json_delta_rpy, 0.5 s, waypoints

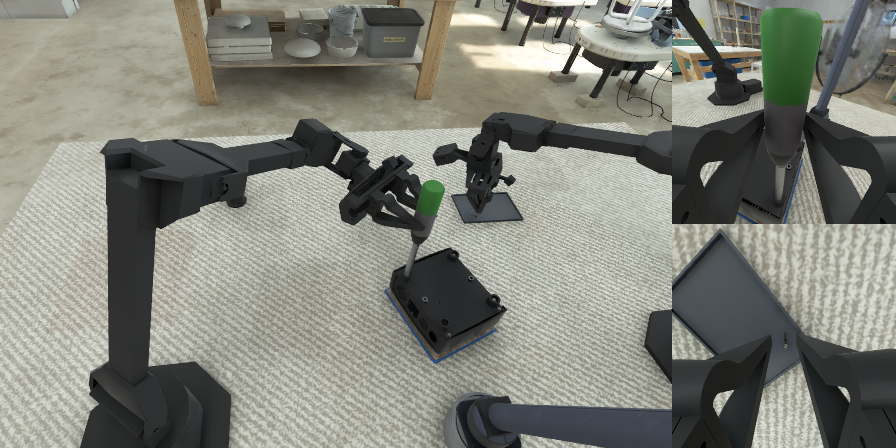R 450 -181 38, -10 -14 -98, -80 60 -1, 22. L 251 57 219, -75 -64 -16, -64 77 0, 32. Camera -121 261 625, 67 -13 -73, -14 -99 5

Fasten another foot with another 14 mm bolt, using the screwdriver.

{"right": {"rotation": {"roll": 0.1, "pitch": 0.1, "yaw": 0.0}}, "left": {"position": {"x": 0.7, "y": 0.1, "z": -0.5}, "rotation": {"roll": 0.0, "pitch": 0.2, "yaw": 0.1}, "grip": 0.42}}
